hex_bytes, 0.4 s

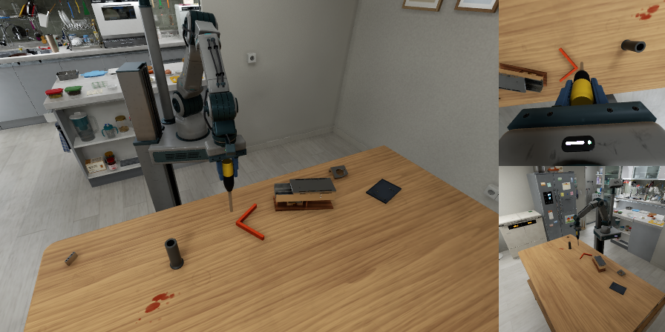R -74 494 636, 1 100 0, -94 1 -34, 34. Base. Camera 811, -1 59 81, 100 2 0

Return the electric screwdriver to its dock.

8A3C2B7CC812804A5BC71800800800
